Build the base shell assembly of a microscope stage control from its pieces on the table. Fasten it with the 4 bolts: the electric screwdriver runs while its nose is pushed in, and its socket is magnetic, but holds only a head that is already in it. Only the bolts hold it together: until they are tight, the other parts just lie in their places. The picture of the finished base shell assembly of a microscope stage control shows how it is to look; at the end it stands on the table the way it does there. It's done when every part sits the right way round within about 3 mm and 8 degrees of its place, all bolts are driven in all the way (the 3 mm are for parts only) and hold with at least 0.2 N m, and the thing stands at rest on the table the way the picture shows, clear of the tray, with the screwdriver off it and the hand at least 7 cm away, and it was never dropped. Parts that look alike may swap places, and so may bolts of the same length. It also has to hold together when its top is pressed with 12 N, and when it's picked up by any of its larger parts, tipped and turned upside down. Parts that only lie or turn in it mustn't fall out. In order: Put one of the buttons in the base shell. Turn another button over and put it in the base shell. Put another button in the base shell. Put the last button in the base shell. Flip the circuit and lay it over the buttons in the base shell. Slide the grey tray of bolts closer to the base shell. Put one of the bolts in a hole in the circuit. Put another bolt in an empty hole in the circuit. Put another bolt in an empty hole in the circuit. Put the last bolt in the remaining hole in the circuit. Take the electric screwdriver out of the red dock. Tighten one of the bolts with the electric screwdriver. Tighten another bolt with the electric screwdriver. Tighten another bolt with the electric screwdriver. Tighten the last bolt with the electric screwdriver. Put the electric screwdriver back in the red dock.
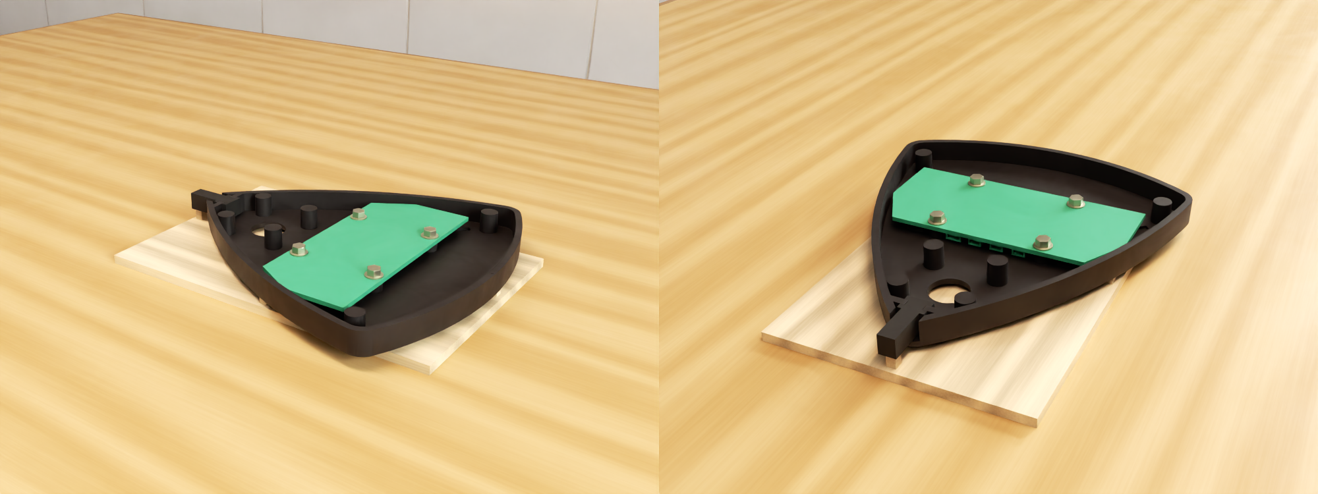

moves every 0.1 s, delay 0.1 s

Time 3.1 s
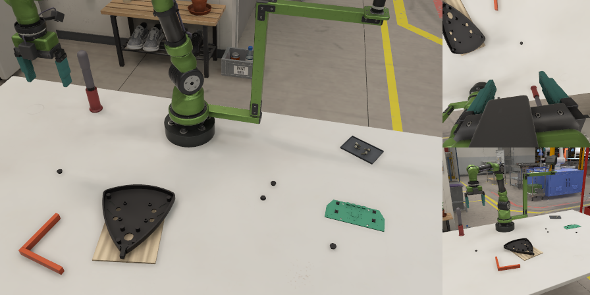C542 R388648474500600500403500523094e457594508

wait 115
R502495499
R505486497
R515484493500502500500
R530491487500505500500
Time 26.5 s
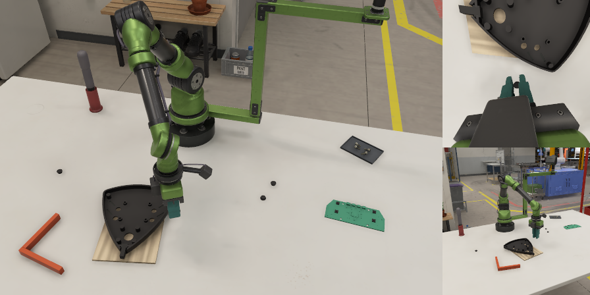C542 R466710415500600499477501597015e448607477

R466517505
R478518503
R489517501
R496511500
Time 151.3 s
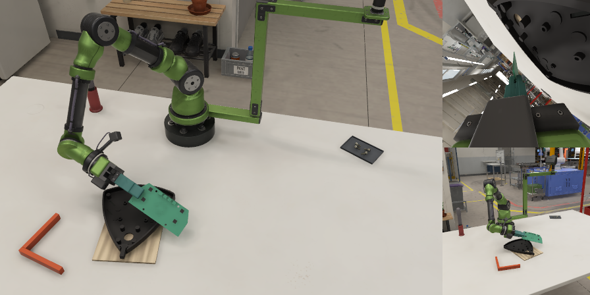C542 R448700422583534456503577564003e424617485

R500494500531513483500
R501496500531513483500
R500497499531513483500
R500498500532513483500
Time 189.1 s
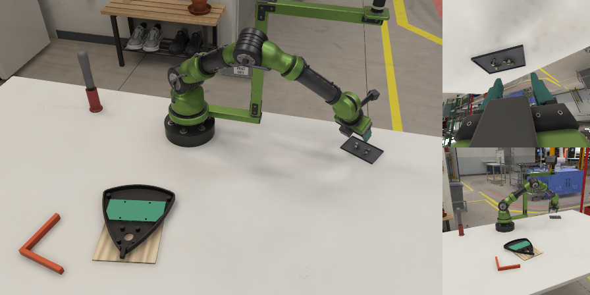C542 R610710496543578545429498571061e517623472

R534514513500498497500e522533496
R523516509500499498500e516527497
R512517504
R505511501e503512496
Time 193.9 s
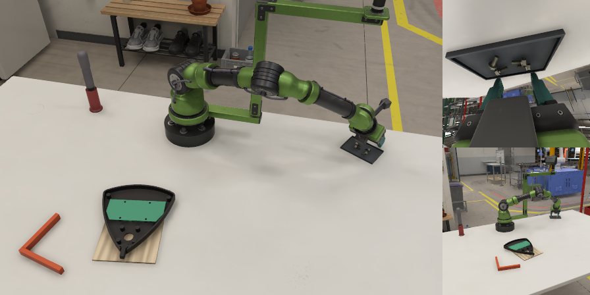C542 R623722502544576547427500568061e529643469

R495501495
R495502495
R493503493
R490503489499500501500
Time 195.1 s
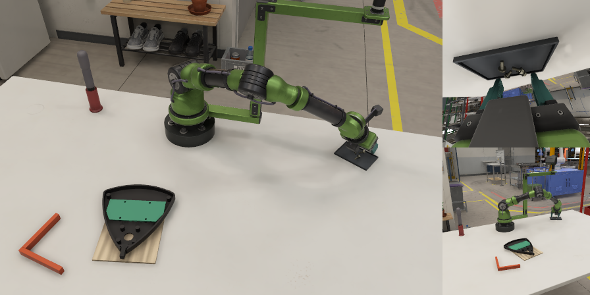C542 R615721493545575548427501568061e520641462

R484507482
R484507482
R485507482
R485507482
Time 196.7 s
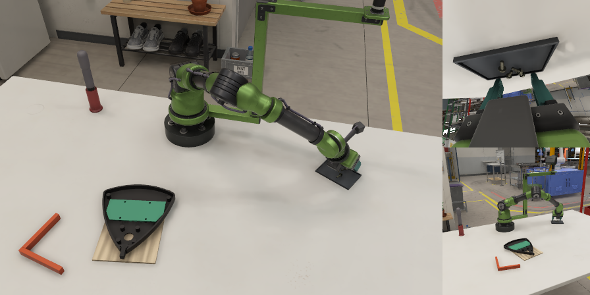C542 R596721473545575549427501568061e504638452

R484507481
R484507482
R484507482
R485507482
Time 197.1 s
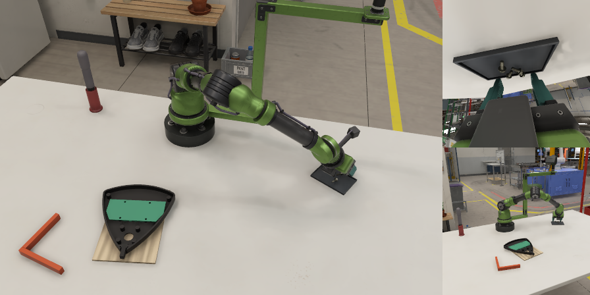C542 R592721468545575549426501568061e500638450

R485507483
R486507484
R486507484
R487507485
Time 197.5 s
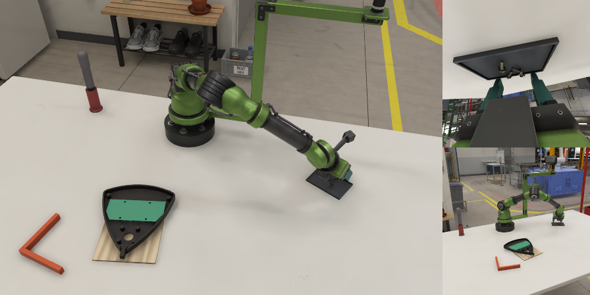C542 R588721464545575549426501568061e496638449

R488507486
R489507487
R489507487
R489507488
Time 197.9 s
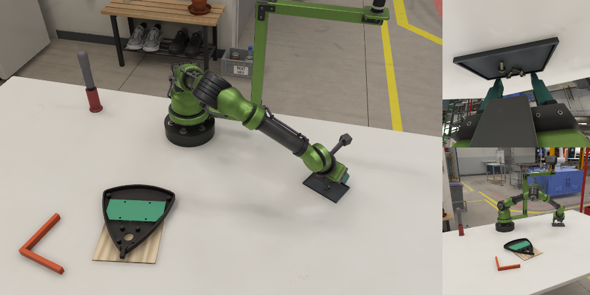C542 R585721461545575549426501568061e494638448

R490507488
R490507488
R492506490
R496505494
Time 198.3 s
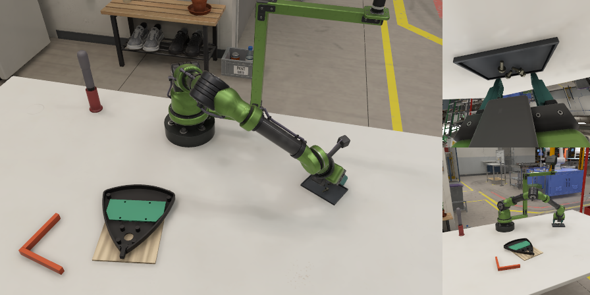C542 R583721459545574549426501567061e493638448

R498503497
R500499498
R501498499
hold
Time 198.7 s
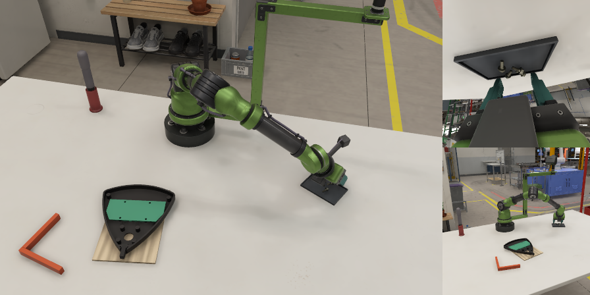C542 R583721459545576548426501568061e493637448

hold
hold
Re542464540
hold
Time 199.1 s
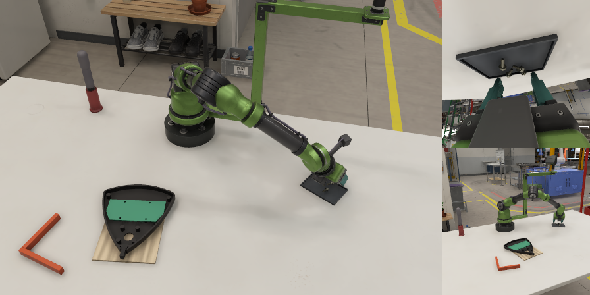C542 R583720459544576547427501568061e494636449

hold
hold
hold
hold
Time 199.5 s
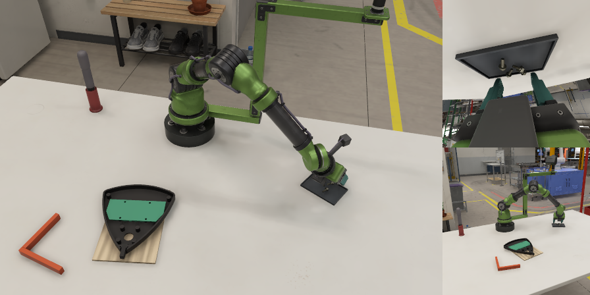C542 R583720459544576547427501568061e504627459

hold
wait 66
R500497500499500501500
R500487500498500502500
R499479500495500505500
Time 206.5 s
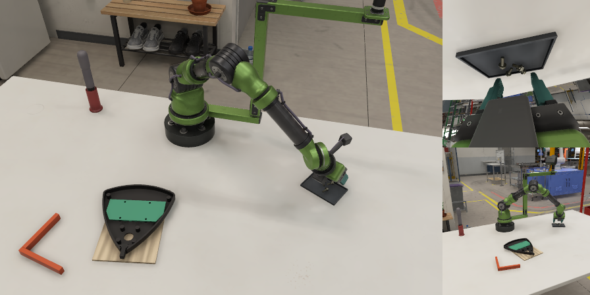C542 R583719459543577546427500568061e504627459

R497477497489500511500
R495478495484499515500
R494481492482499517500e513481532
R493487490482500517500e511489523
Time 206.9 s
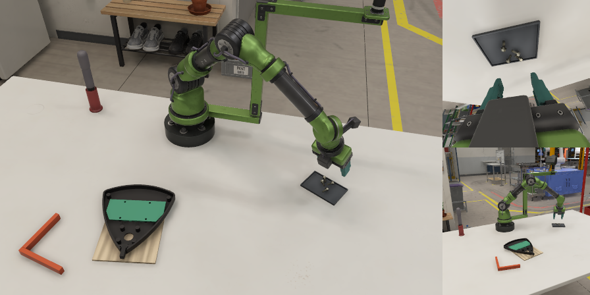C542 R582709458528591531426500567061e507617471

R491492488483500517500e510495516
R491495486484500515500e509499510
R491499487487500512500e507502505
R493502490491500509500
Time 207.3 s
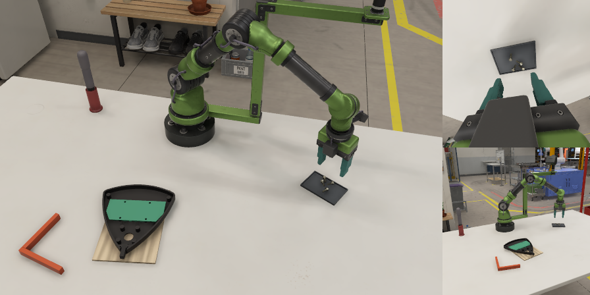C542 R578706452506600506426500567061e512614479

R496502494495500505500e503502500
hold
hold
hold
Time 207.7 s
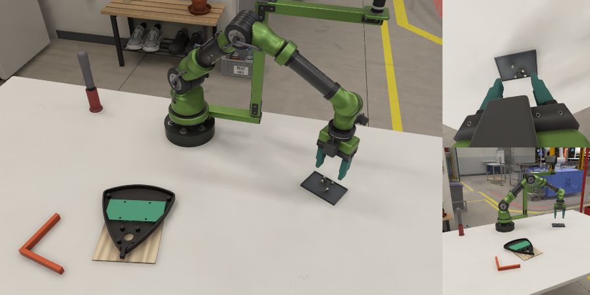C542 R576707450499600500426500568061e513615479

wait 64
R500500501500498500497
R500499504500493500507e496499496
R500499508500488500490e492500493
R500501511500483500480e491500491
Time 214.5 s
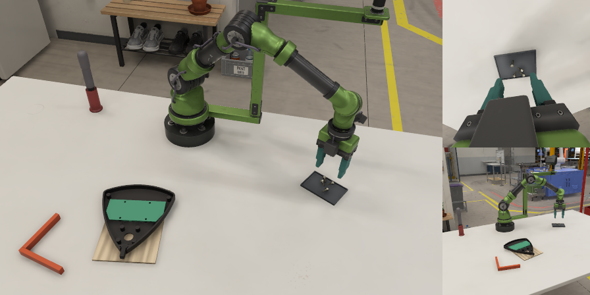C542 R576706451499600500421500562058e512615478

R500503513501478500464
R500505513501476500500
R500508512500476499500
R500511510500477499500
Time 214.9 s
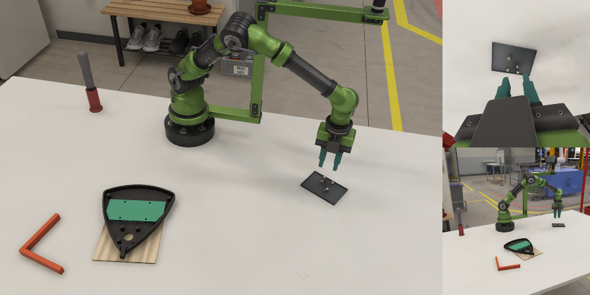C542 R576708457500600500405500532023e510615476

R500514508500478500500
R501516507500480500500
R500518505500484500500
R501518502501491500500
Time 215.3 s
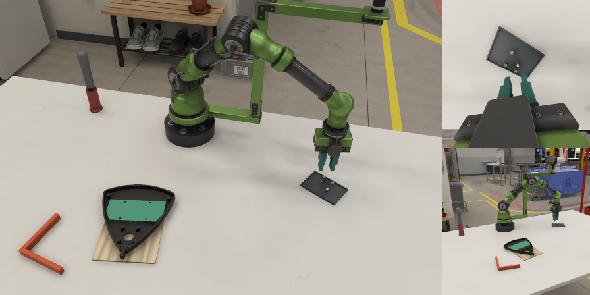C542 R576715460501600500400501500022e511616474

R501515501501497500500
hold
hold
R500500500
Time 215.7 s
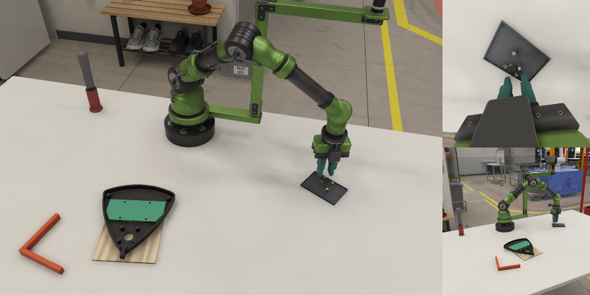C542 R577719461501600501400501495022e513619472

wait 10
R500501500
R499504499499499500500
R499507499498499501500
R500506499
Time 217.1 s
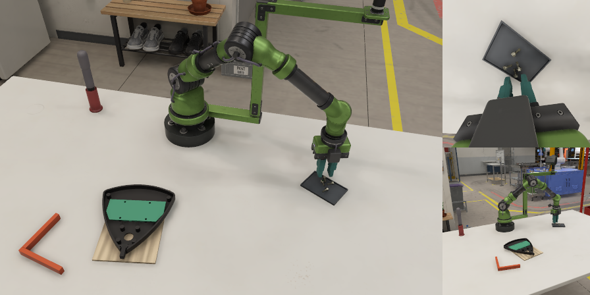C542 R576721460500600500400500495022e513619472

R500504500500500500500
R500503500
R500502500500500500497
hold
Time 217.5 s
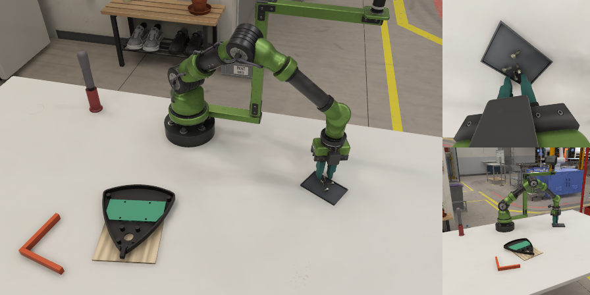C542 R576723460500600499400500495022e514620472

R500500501
R500500501500500500497
hold
R500500500500500500497
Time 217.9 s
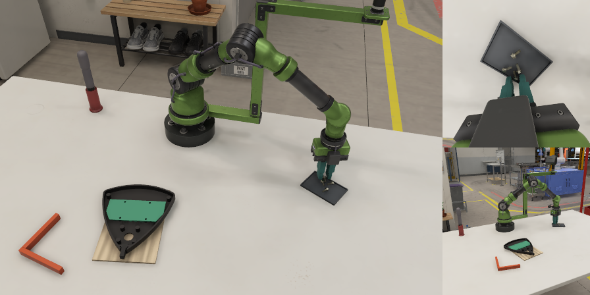C542 R576723460500600499400500495016e514620472

hold
R500500500500500500497
hold
hold
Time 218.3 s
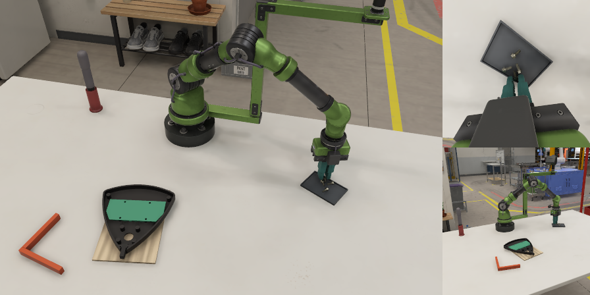C542 R576723460500600499400500495011e514620472

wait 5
Re507494514
hold
hold
hold
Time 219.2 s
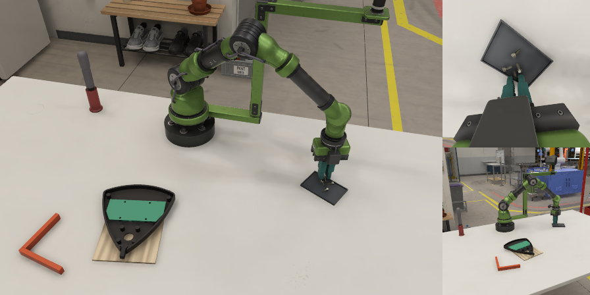C542 R576723460500600499400500494011e516619476

hold
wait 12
R499497500500500500494
R498486499501500500494e492494499
R493476498501499501494e486491497
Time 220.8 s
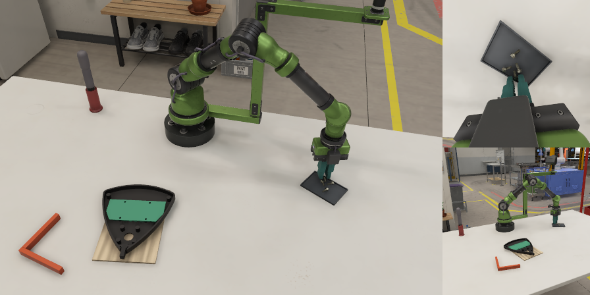C542 R576721460500600500400500494011e515619476

R481472496503495505500
R468474494506492509500
R460479493508491511500
R456485492509490511500
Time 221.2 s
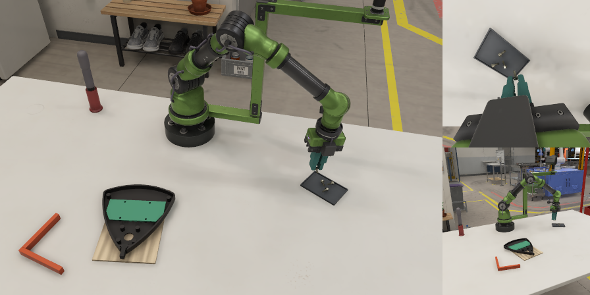C542 R568711458493600504401494488011e508614475

R455489491509490511500
R455491490510490511500
R455493489511490511500
R455495488511490511500
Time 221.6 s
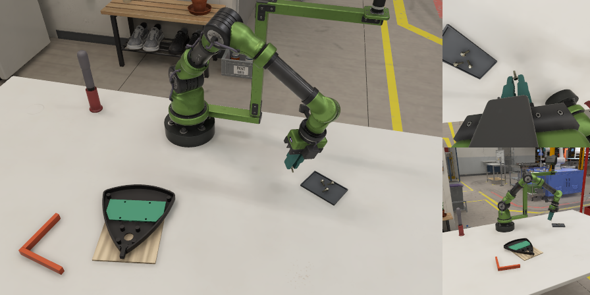C542 R546705454474595517407480469011e501611473

R455495489511490511500
R455495490512490511500
R455496491512491510500
R456497491513491510500
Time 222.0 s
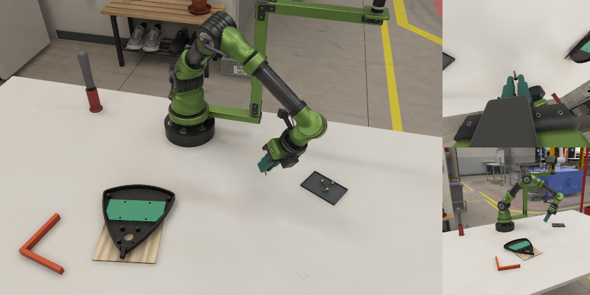C542 R526702449456586527417473452011e497612470

R455499491514491510500
R455500491514492509500
R455500491513492509500
R455500491514492509500
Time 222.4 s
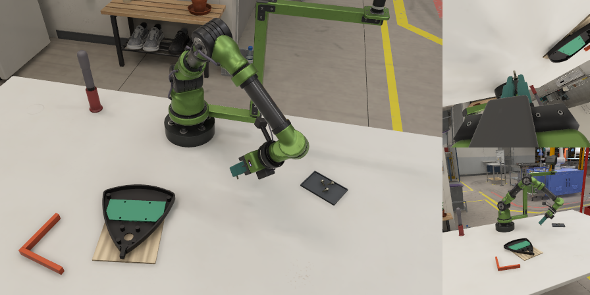C542 R506702445441572537428474436011e494614466

R456500490514493508500
R456500489514494508500
R455501490515494508500
R454502491515494507500
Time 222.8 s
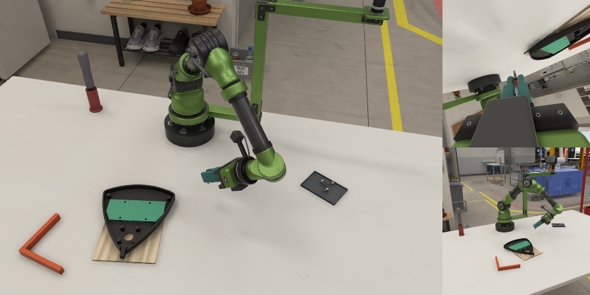C542 R486702440429555544438481424011e492618461

R454503490514495507500
R454505489514496506500
R455507489514496506500
R457510489513496506500
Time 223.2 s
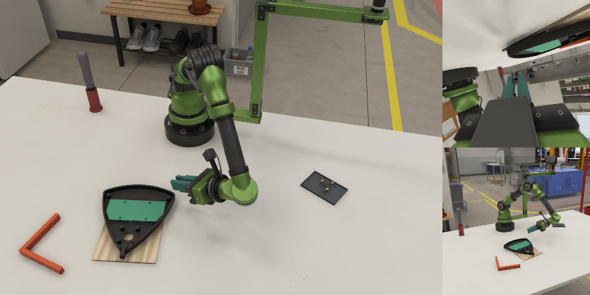C542 R466704435421537550444493417011e491624456

R461512490510497505500
R468513493507498503500
R480515496
R491514498501500500500
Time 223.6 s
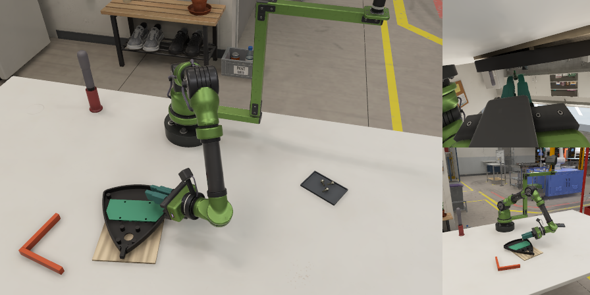C542 R450709432418524551447501415011e488633449

R497508500
hold
hold
hold
hold
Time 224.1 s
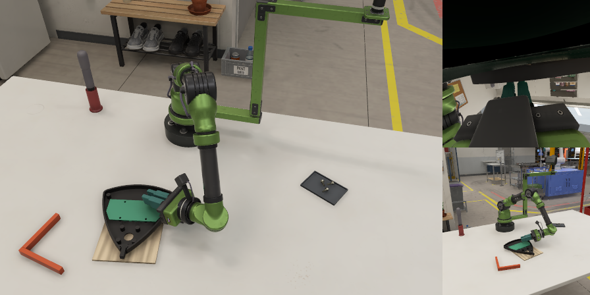C542 R449712431418524551447502415011e487636447

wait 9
R501500500
R502501500
R502502500
R501503500
R500503500
